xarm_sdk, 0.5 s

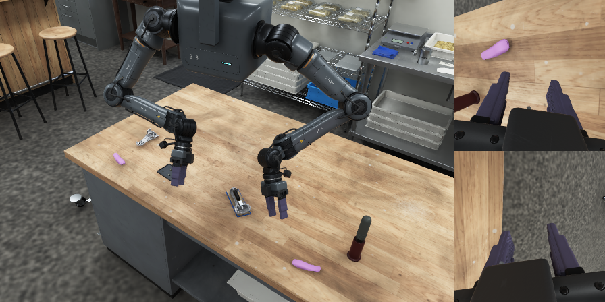R 360 -6 171, 56 12 -82, 82 11 57, 47. L 297 374 116, 39 37 -84, -39 -76 -51, 52. Base. Camera 1221 581 1077, -73 -33 -59, -42 91 2
right.set_servo_cartesian([360.0, -6.3, 171.1, 145.3, -2.3, 99.1])
right.set_gripper_position(423)
left.set_servo_cartesian([296.9, 373.9, 116.3, -148.6, -8.9, -32.3])
left.set_gripper_position(468)
base.move(0.0, 0.0, 0.0)

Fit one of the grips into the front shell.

right.set_servo_cartesian([361.0, -6.0, 171.3, 145.2, -2.3, 99.1])
left.set_servo_cartesian([323.2, 411.9, 106.6, -164.1, -23.4, 1.9])
base.move(0.2, 0.0, 0.0)
